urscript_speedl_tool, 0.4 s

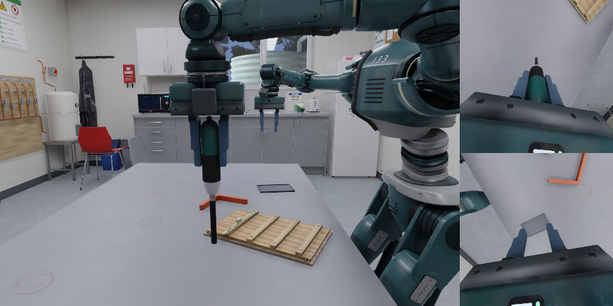R 148 126 1139, -1 100 0, -99 -1 16, 41. L -32 100 476, 1 100 7, 100 -1 -9, 30. Base. Camera 404, 0 19 98, 100 1 0

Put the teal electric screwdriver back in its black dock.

speedl(in_tool([0.000, 0.000, 0.000, 0.00, 0.00, 0.00]), a=5) # right
rq_move(161) # right
speedl(in_tool([-0.066, 0.002, -0.030, 0.01, -0.14, 0.00]), a=5) # left
rq_move(255) # left
set_base([0.000, 0.000, 0.000])
